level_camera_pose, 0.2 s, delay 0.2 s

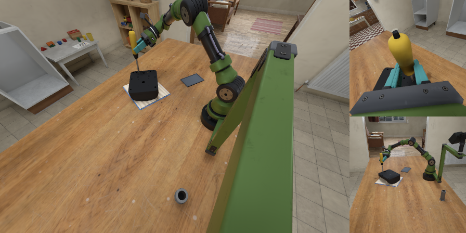R -224 313 703, -79 44 -43, -44 9 89, 33. Camera 537, 0 81 59, 100 0 0
R444578426421544457456509589033

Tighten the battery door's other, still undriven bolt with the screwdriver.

R443577422423551462457502590000
